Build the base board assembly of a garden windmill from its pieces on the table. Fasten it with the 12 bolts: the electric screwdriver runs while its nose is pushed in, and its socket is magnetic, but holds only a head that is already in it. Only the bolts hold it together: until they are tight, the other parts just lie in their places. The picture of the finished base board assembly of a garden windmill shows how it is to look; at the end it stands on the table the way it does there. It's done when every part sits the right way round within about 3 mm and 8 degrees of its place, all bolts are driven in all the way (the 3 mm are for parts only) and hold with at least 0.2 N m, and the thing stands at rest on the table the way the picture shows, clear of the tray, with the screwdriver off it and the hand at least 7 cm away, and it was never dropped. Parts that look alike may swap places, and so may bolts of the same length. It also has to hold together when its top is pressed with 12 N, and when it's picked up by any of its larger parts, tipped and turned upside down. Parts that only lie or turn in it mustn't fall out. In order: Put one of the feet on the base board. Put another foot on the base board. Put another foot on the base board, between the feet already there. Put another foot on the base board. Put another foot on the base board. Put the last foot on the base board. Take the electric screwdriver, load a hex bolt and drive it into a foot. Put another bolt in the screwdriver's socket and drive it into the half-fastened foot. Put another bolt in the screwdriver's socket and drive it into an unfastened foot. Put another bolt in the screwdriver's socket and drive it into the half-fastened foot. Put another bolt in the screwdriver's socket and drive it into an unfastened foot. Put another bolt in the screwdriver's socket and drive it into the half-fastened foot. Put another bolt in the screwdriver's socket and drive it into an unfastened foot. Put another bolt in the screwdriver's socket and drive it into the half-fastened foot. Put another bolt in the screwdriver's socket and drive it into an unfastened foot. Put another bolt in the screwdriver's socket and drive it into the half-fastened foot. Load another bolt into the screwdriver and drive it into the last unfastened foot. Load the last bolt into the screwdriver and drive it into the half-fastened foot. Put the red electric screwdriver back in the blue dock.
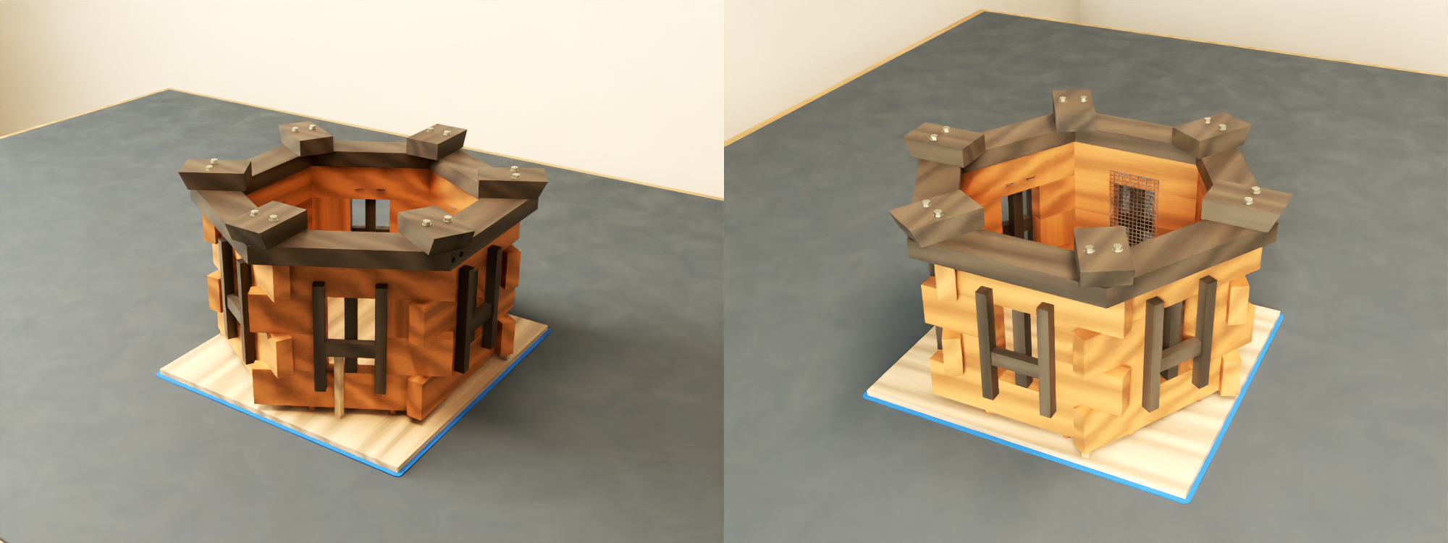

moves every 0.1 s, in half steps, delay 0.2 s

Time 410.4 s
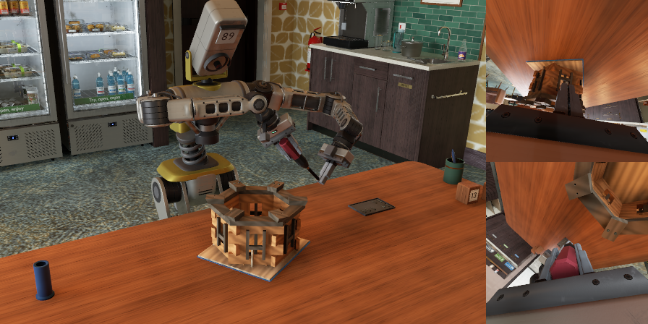C519 R543632638560579513420559511030e441591614 L567662657450576458561496421002e591618752

R501498502482476484500 L497498499501502502500
R501498502481476487500e489504496 L497498499503502501500
R503498501483476486500 L499498498503504501500
R503500501483476486500 L498500501502504504500
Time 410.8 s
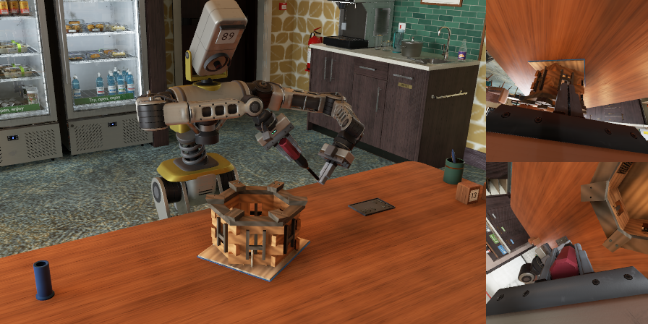C519 R544631638566574513427567488030e438593613 L567662657448576460559498420002e591618751

R503500503483476486500 L497500499502502504500
R503498503483478486500 L497498499501502502500
R502498504483478486500 L497496499501504502500
R502498504483476486500
